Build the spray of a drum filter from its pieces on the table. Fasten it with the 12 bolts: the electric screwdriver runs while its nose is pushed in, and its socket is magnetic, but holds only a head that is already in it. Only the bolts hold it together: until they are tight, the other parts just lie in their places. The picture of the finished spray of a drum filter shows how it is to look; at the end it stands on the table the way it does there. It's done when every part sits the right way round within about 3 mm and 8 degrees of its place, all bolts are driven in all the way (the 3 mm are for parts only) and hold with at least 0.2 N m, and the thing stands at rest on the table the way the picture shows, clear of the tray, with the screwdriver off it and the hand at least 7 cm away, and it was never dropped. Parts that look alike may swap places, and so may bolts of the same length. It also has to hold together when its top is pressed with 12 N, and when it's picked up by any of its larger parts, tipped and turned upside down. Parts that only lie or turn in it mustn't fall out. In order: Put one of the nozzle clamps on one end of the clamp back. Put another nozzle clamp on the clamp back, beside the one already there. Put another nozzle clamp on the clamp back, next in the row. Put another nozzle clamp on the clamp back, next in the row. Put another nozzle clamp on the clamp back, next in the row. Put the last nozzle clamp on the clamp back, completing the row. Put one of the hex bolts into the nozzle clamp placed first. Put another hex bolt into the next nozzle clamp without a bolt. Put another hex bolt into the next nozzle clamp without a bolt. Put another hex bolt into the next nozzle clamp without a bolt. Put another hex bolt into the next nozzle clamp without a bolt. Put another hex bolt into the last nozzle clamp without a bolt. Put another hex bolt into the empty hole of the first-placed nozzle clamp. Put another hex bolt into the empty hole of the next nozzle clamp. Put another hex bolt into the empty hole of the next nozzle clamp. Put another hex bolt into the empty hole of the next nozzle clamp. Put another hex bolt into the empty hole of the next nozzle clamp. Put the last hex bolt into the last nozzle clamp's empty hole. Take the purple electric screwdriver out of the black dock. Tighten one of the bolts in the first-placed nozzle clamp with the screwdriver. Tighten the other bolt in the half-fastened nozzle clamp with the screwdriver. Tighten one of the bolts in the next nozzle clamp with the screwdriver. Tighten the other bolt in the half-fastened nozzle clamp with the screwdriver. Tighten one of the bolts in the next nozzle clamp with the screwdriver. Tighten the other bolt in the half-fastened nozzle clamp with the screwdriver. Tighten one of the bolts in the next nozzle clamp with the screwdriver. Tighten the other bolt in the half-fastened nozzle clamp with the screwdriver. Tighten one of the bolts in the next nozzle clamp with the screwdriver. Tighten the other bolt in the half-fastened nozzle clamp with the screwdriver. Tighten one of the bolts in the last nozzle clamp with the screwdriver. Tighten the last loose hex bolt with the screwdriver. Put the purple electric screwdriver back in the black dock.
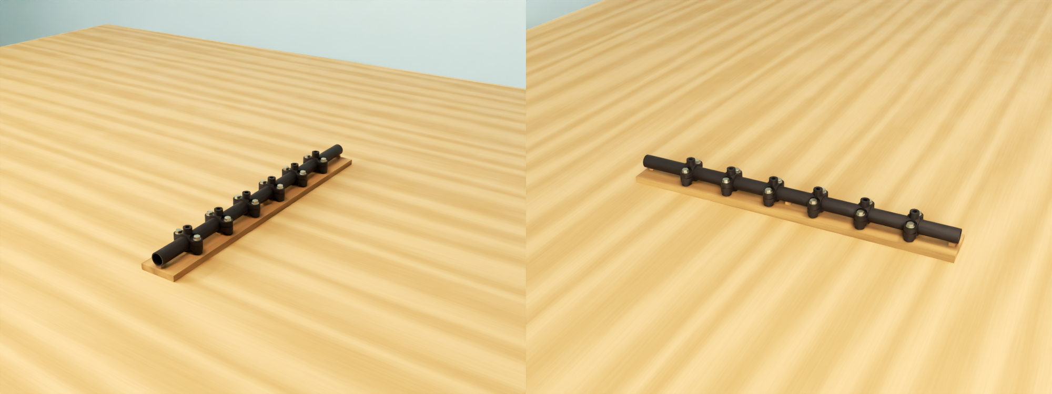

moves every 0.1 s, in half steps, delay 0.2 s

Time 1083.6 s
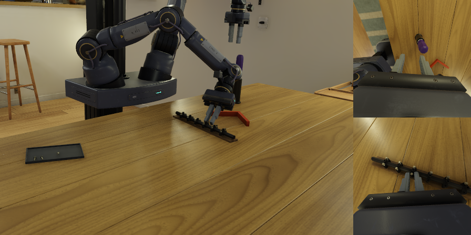C518 R536597536463565433412499548011e497510580 L568534640499600500559501420039e509461689

R499478506
R498474504
R486472495500504497500
R469474483503506498500
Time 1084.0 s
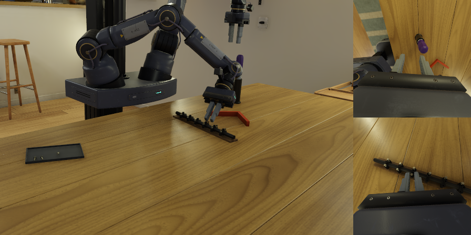C518 R536593536463565433412499548011e496507580 L568534640499600500559501420039e509461689

R450484465509514495500
R433492453514524492500
R433496456514530489500
R440498463515530486500
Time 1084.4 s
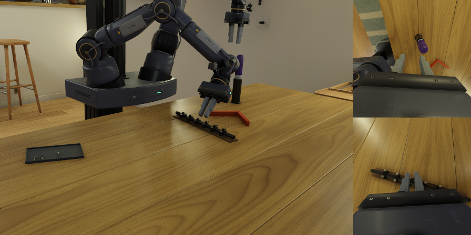C518 R526589530459570442418499558011e490499573 L568534640499600500559501420039e509461689

R443498466515530486500
R442498464515532486500
R440498463513532485500
R445496465512530483500
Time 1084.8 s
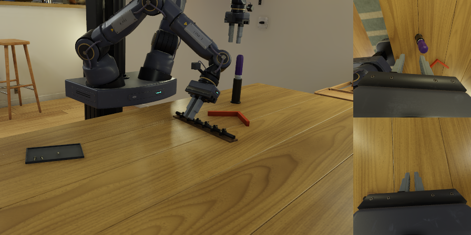C518 R514589521455580461434500575011e481493561 L568534640499600500559501420039e509461689

R445496465512530483500
R445498462511532481500
R443498463511532481500
R442498464508530481500
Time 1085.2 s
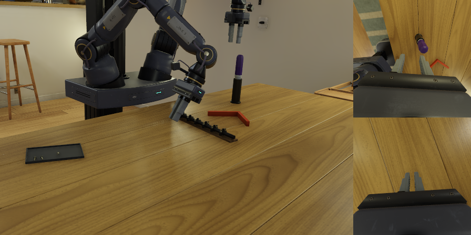C518 R502589513459589478454500589011e469489551 L568534640499600500559501420039e509461689

R443498466506530482500
R443498463507532479500
R445500462504530479500
R445500465502530480500
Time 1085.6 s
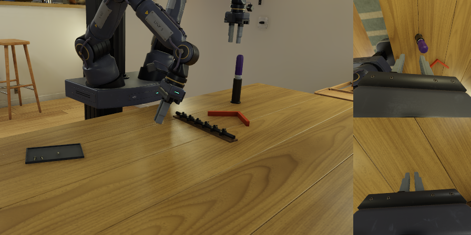C518 R489589505469595493476500597011e456485544 L568534640499600500559501420039e509461689

R442498464502532480500
R442498464501532479500
R445498465500530477500
R446498466500530480500
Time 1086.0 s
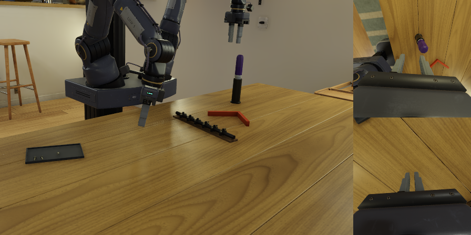C518 R477589496484599500500500600011e443482540 L568534640499600500559501420039e509461689

R446498466498530481500
R445498465497532480500
R446496466494530479500
R443496466492530481500
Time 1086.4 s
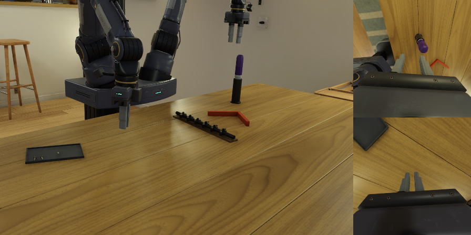C518 R465589489500600501524499597011e431480538 L568534640499600500559501420039e509461689

R441498467492530481500
R442500464491532482500
R443502466491532482500
R443504466489530483500
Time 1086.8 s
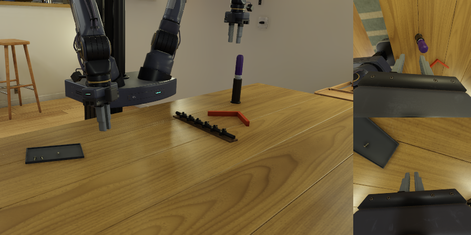C518 R452588480514599493546500589011e420479538 L568534640499600500559501420039e509461689

R443502463486530483500
R449500464486530483500
R445500462486532485500
R445500462486532485500
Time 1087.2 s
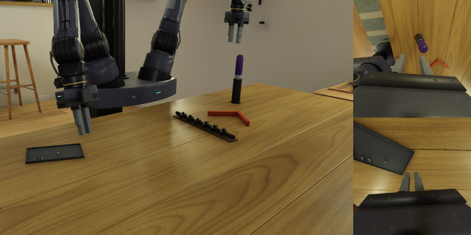C518 R440589472524595480565500576011e411479539 L568534640499600500559501420039e509461689

R442504462485530487500
R436508461483530488500
R438514462487524490500
R442518464489516493500
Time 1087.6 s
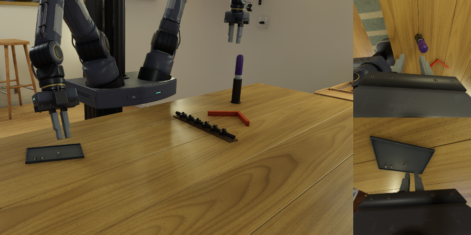C518 R427591463526589463582500558011e402481538 L568534640499600500559501420039e509461689

R456516473
R475510484499504498500
R491504495499502498500
hold
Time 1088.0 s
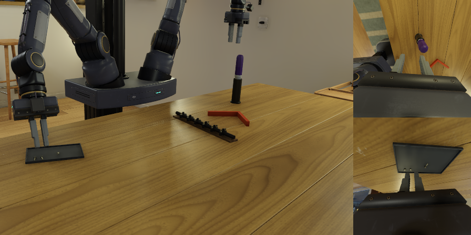C518 R418594457526587458586499551011e396486536 L568534640499600500559501420039e509461689

hold
hold
hold
hold
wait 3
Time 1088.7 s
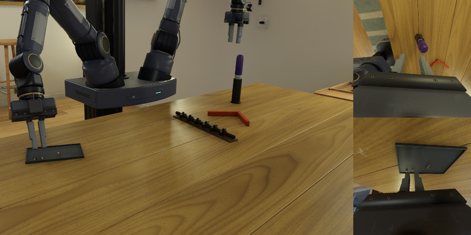C518 R417594457526586457586499551011e395487536 L568534640499600500559501420039e509461689

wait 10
R500500500500500500503
R503502498
R507506492500498500500
R510510490500496500500
R510514490498496501495
R508512491498498501500
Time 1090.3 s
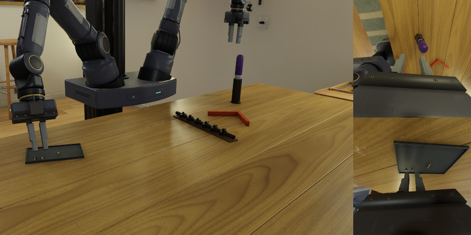C518 R419596455527586458585499552014e396489534 L568534640499600500559501420039e509461689

R505510494
R502508496
R500506497
hold
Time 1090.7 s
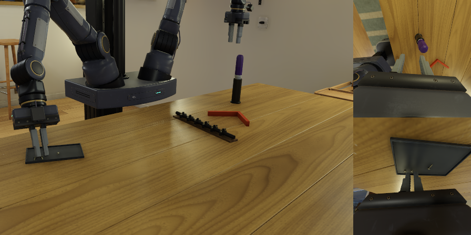C518 R420599453527586457585500553009e397491531 L568534640499600500559501420039e509461689

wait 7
R500498503500500500492
hold
hold
hold
